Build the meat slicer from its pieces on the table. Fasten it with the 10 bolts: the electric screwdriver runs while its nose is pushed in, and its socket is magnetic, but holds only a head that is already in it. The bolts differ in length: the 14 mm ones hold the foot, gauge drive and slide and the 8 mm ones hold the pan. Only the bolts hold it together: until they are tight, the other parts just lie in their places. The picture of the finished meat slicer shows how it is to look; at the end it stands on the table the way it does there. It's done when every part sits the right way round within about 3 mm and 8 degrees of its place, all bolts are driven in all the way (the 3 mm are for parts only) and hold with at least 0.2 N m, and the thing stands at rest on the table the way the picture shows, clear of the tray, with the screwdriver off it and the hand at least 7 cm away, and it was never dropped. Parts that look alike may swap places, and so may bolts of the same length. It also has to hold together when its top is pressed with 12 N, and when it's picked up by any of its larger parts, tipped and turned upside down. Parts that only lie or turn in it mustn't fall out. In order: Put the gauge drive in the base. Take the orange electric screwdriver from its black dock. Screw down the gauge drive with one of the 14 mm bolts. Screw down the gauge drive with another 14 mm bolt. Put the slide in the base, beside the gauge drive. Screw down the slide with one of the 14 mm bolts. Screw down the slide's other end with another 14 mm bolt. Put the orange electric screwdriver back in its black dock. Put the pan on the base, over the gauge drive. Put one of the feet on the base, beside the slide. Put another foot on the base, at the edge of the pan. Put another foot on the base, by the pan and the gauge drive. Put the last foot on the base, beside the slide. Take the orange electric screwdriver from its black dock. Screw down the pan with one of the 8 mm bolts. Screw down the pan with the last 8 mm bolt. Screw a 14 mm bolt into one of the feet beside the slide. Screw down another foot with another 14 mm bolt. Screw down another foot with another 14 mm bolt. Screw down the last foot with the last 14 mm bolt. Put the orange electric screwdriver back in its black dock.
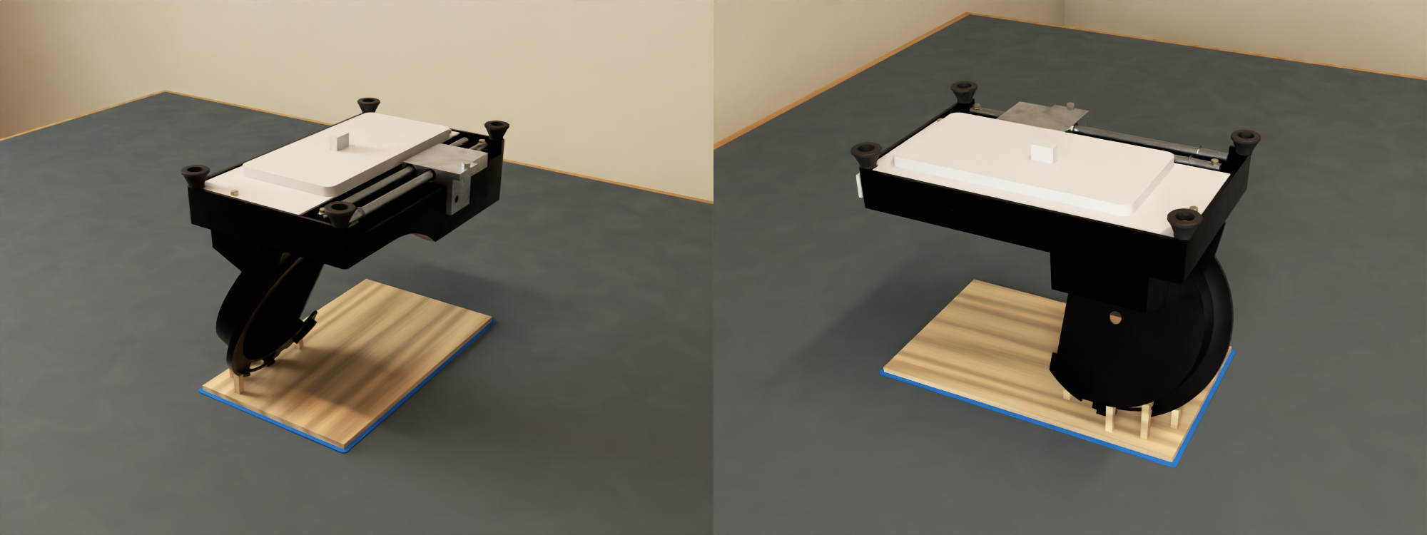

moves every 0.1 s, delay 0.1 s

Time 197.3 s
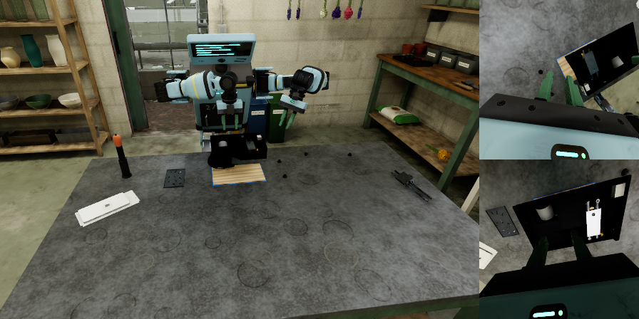C532 R484644542501600497599500514045e412605562 L544638534467591475416483552024e601609612

B489465500
B488464500
B488463500
B487463500
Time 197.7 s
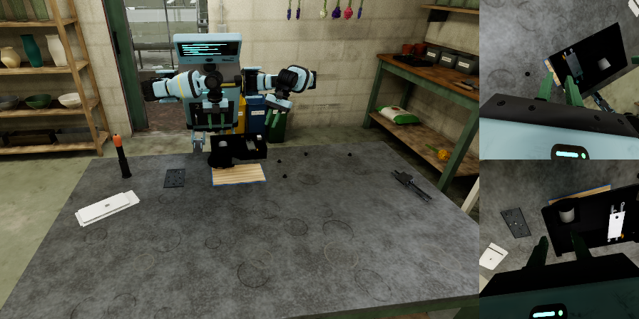C532 R467644545501600497599500514045e397605565 L528638537467591475416484552024e585609615

B487462500
B487461500
B487461500
B487461500
